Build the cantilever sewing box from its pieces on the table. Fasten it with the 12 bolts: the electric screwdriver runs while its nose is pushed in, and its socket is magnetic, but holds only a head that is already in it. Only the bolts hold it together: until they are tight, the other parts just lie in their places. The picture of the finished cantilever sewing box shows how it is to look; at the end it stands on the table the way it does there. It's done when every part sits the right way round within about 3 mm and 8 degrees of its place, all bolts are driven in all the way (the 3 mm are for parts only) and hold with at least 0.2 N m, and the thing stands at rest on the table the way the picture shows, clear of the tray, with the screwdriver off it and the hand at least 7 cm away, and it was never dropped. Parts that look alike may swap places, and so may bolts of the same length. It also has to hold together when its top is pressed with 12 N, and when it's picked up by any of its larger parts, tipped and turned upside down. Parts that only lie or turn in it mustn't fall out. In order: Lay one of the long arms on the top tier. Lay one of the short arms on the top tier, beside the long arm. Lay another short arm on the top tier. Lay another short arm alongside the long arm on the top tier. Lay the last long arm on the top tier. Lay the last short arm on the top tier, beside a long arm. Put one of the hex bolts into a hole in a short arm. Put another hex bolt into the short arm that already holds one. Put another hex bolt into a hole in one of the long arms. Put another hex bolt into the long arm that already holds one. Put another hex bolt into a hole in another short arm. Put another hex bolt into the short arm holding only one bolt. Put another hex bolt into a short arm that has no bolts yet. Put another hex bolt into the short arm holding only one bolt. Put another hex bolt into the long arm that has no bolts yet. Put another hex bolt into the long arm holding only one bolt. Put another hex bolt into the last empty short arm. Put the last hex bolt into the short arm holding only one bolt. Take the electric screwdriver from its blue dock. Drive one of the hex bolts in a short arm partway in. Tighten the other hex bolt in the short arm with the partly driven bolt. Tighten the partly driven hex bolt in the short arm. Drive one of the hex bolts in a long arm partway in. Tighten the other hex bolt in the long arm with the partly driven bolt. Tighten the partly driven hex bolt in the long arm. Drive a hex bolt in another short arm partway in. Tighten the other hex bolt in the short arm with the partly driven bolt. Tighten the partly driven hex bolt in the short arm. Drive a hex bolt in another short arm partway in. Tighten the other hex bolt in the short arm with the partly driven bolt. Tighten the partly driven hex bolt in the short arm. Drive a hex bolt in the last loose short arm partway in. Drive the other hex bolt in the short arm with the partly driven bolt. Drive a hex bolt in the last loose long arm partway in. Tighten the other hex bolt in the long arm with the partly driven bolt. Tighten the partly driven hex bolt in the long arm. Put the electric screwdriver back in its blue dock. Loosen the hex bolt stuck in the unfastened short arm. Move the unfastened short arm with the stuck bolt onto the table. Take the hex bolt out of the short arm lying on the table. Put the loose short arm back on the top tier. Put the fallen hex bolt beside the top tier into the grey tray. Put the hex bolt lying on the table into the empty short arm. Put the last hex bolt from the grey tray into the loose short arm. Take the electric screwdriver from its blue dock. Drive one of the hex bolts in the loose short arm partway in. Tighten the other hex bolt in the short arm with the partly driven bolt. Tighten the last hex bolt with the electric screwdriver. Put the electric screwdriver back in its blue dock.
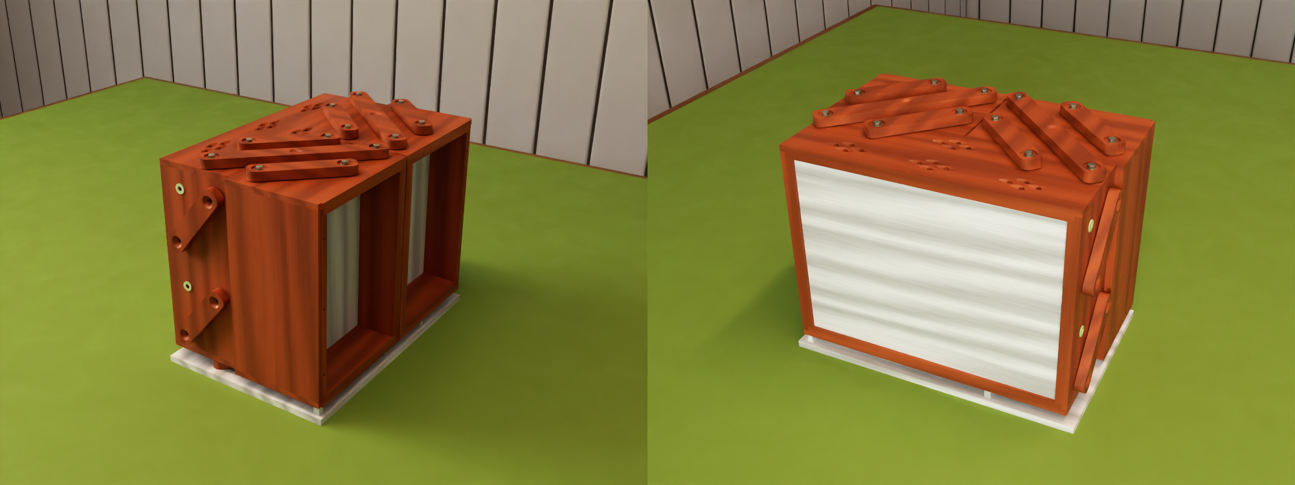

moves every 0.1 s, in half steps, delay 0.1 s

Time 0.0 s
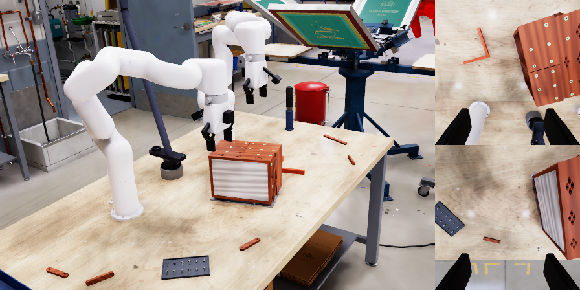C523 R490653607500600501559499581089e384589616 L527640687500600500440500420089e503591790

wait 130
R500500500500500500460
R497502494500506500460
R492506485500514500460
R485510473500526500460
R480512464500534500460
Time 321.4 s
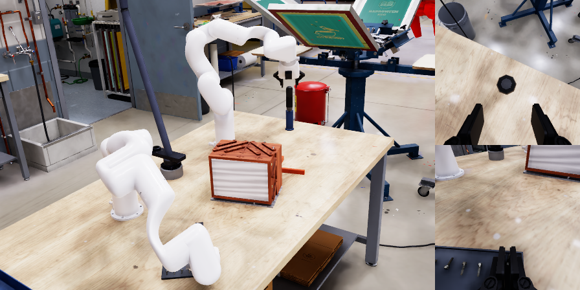C523 R472719549489547588599500512006e423642565 L578662814508587549598501482063e468591771

R530436543480504496500
R544424558472504497500
R548426566468506497500
R551428569466508497500
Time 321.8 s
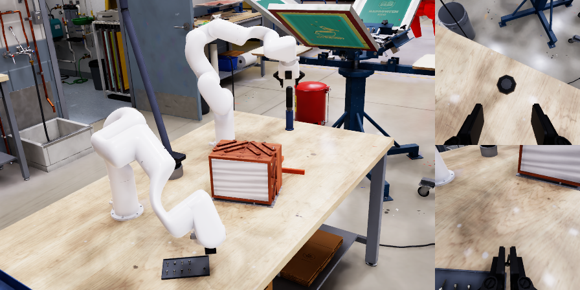C523 R478706558492559580599500510006e420622573 L578662814508587549598501482063e468591771

R551428567465508495500
R551430571466506497500
R553430571466508497500
R553434571468510499500
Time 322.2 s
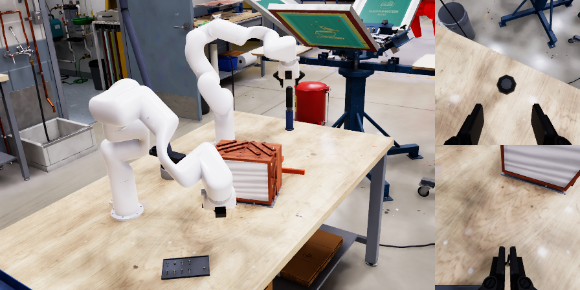C523 R489692572497577564600500505006e417601592 L578662814508587549598501482063e468591771

R553436573470512499500
R555440575470512499500
R554444577472514501500
R556448577476518500500
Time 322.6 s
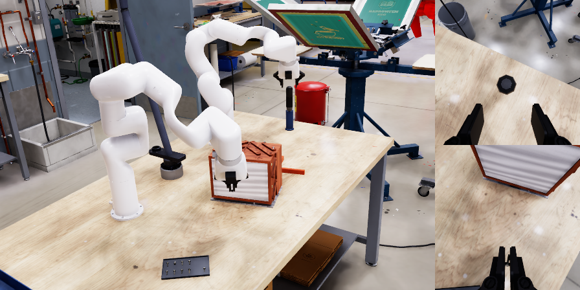C523 R500679588502589546600500497006e413591611 L578662814508587549598501482063e468591771

R560450581476520500500
R560458583478522502500
R563460588480526502500
R563468586484528504500
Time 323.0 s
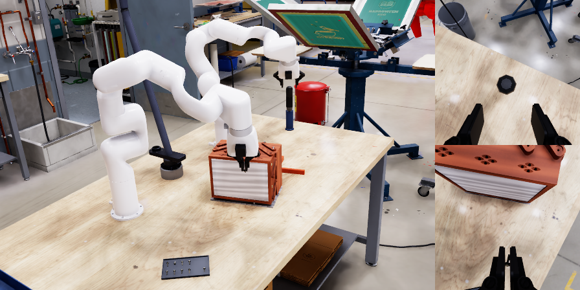C523 R512670604506595530598499482006e411589622 L578662814508587549598501482063e468591771

R563474586488530503500
R563480588490532503500
R567480592490534503500
R563486588490532503500
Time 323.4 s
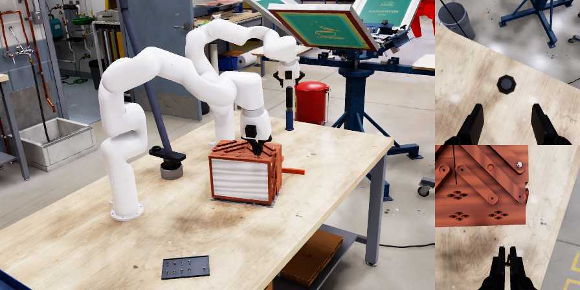C523 R525664622509598520592499461006e414589624 L578662814508587549598501482063e468591771

R560496585490532505500
R542508562492524503500
R521520530496512500500
R509518505
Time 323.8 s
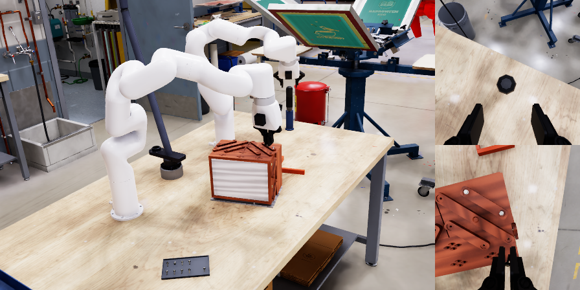C523 R535664637509599512583499444006e423592622 L578662814508587549598501482063e468591771

R502512502500502500500 L500500500
R500500500
R500500500500500500500
hold
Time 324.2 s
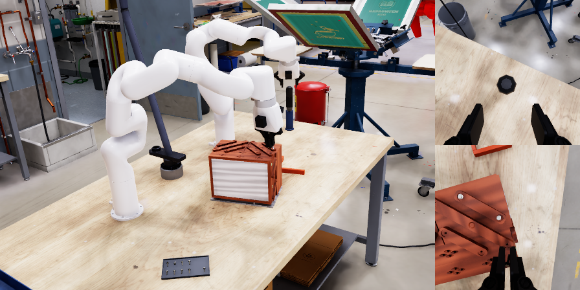C523 R536666637510599512582499443006e424593622 L578662814508587549598501482063e468591771

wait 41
R500502502
R500506504
R501510506
R501510506
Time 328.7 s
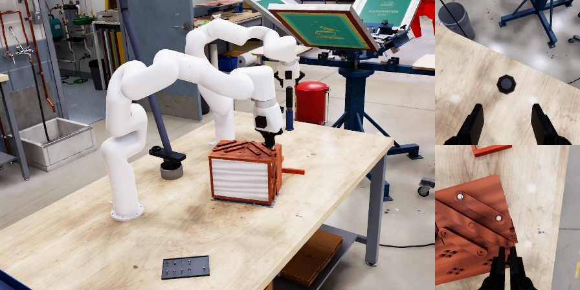C523 R536667637510599512582499443006e424593622 L578662814508587549598501482063e468591771

R502510504
R502510504
R500512504
R500508504
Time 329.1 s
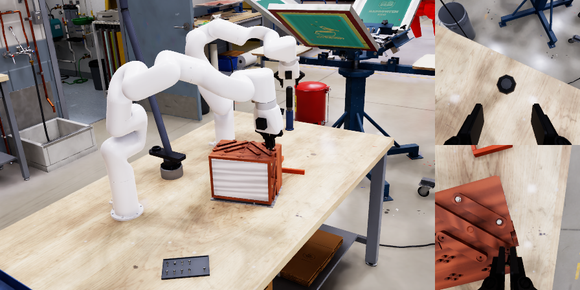C523 R536669638509599512582499443006e425593621 L578662814508587549598501482063e468591771

R500510504
R500508500
R500506498
R500502498
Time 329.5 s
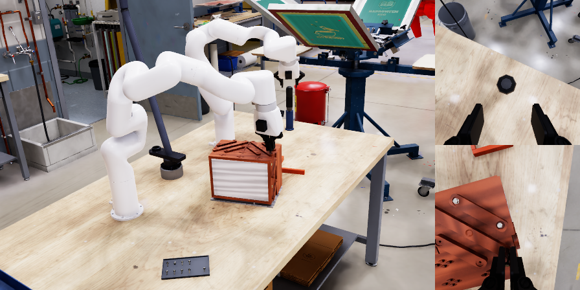C523 R536671639509599512582499443006e425593621 L578662814508587549598501482063e468591771

R500502500496500504500
R502504502491500515500
R504502504484500524500
R504504502481500530500
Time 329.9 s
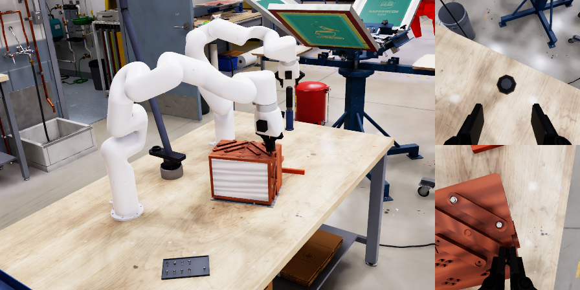C523 R537671639506599510582501443006e428595621 L578662814508587549598501482063e468591771

R506502503479500530500
R504504502479500530500
R504504504482500526500
R502504502489500515500
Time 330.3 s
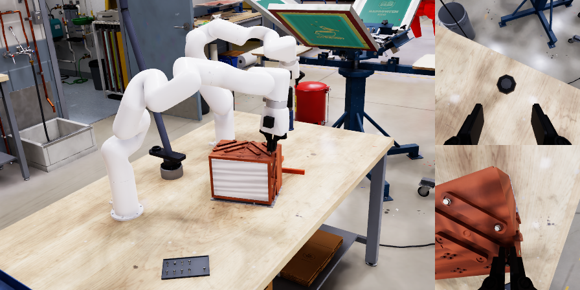C523 R537672639486599497581510443006e442604622 L578662814508587549598501482063e468591771

R502504498
R502502500
L500500500
hold
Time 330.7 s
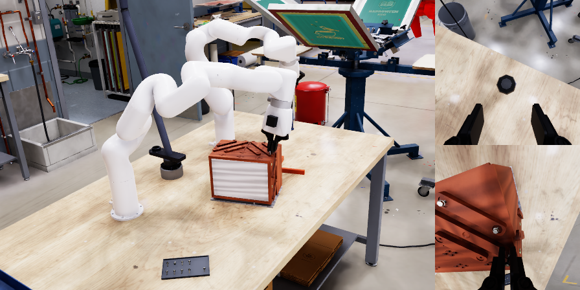C523 R538673640479598492581512442006e447608624 L578662814508587549598501482063e468591771

R500500500
hold
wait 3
Re499496514
hold
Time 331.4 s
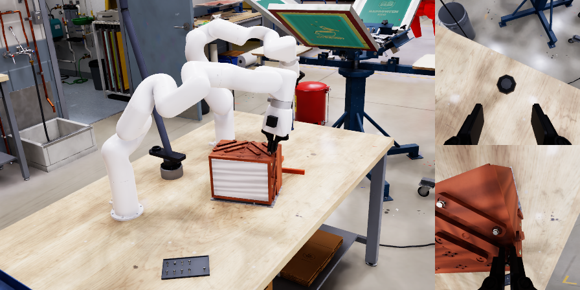C523 R538673640479598492581512442006e447608624 L578662814508587549598501482063e468591771

hold
hold
hold
hold
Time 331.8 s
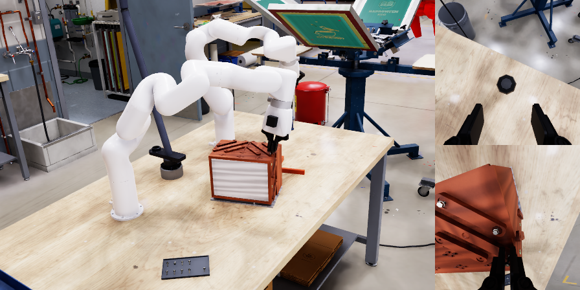C523 R538673640480598492581512442006e447607625 L578662814508587549598501482063e468591771

hold
hold
hold
hold
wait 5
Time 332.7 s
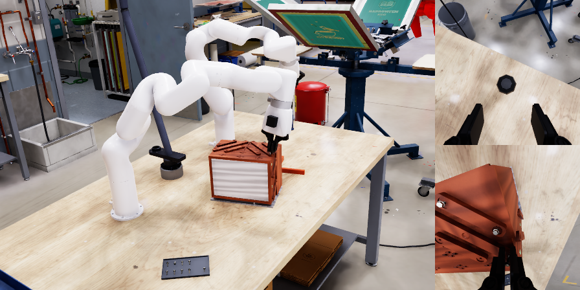C523 R538673640479598492581512442006e447607625 L578662814508587549598501482063e468591771

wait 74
R500500500500500500507
hold
R500500500500500500515
R500500500500500500508
hold
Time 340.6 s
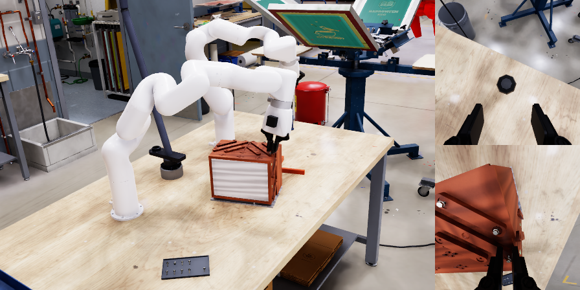C523 R538673640479598492581512442016e447607625 L578662814508587549598501482063e468591771

R500496500
R500490500
R498480498
R496472496
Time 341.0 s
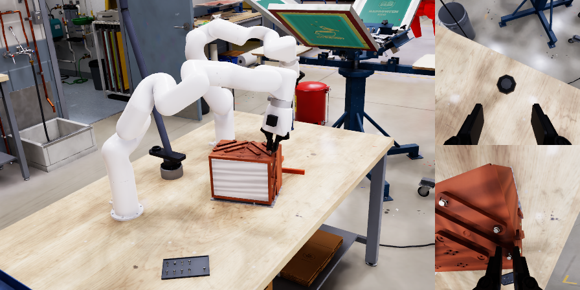C523 R538672640479598492581512442014e447607626 L578662814508587549598501482063e468591771

R482470478506496495500
R457476454515490489512
R439484428521486484500
R431496426524484482500 L500500500
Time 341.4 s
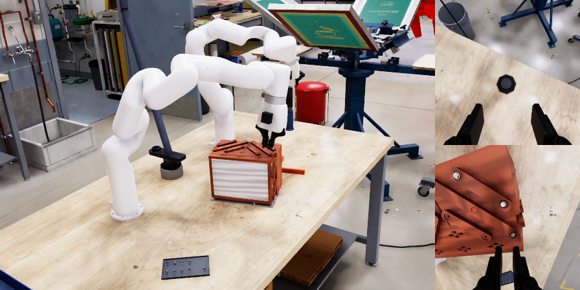C523 R532666633485599497584511446014e439601623 L578662814508587549598501482063e468591771

R426504421526484481500
R426506417527486483500
R424510419529484485500
R426514421529484485500
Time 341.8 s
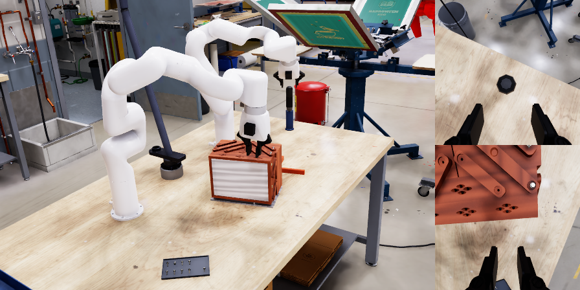C523 R518667618496599514591509459026e417590623 L578663814508587549598501482063e468591771

R428516421529486485500
R428520422527486487500
R428526421527484487500
R430530422529484489500
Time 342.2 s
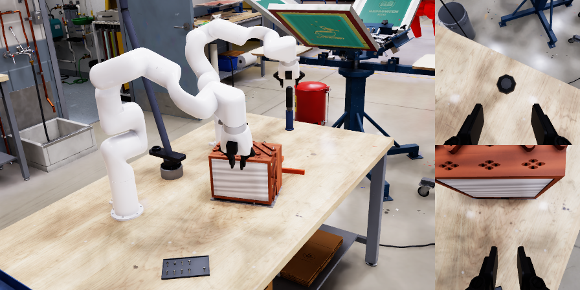C523 R503670602503595532595507470026e407587627 L578663814508587549598501482063e468591771

R428534422529484491500
R430538424527486491500
R433542428527486491500
R430546422527486493500
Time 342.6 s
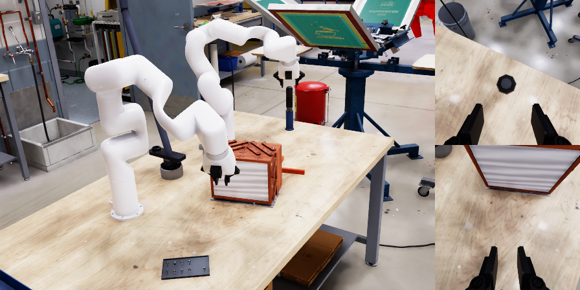C523 R489677587505586551598504483026e408588621 L578663814508587549598501482063e468591771

R435546428528484495500
R435550430528486495500
R435554432528486497500
R435556434526486498500
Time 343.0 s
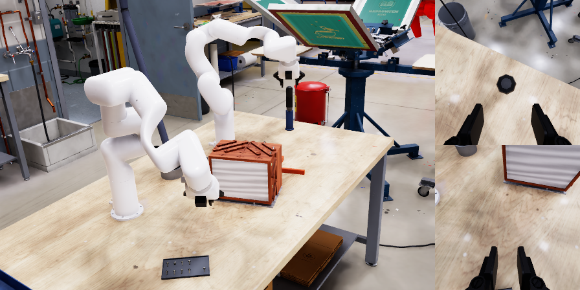C523 R475687572503574567600502493026e412593606 L578663814508587549598501482063e468591771

R435560432526486498500
R437560434526486498500
R442562435526486500500
R442564437524486500500
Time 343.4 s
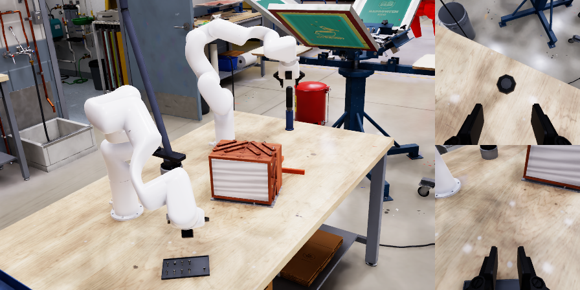C523 R462699558497561579600501504026e416605587 L578663814508587550598501482063e468591771

R444568439522488500500
R453570448520490500500
R469560467514492503500
R484548483
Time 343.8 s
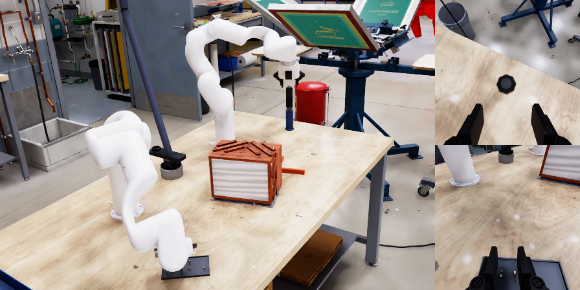C523 R452713547491548587599499511026e417624571 L578663814508587550598501482063e468591771

R497526494
R502510498
R500504502500500500500
hold
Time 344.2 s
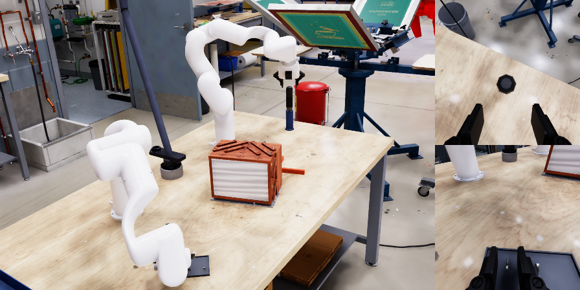C523 R450718545489546588599500512026e418631567 L578663814508587549598501482063e468591771

R500500500
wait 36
R500502500500502500484
R500506502500506500500
R500510502500508500500
